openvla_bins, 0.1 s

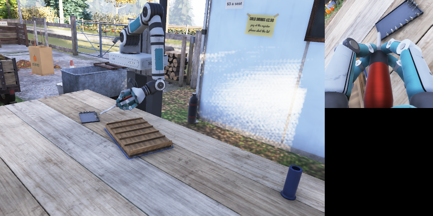R -239 -23 1317, -86 46 -23, 31 82 47, 21, tips 0 -19 146, 18 -6 146, 11 15 145, -11 14 145, -18 -6 146. Base. Camera 1293, 5 -94 -34

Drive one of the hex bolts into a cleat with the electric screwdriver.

130 120 114 130 147 122 10 128 128 128 128 128 128 128 128 128 128 128 128 128 128 128 128 128 128
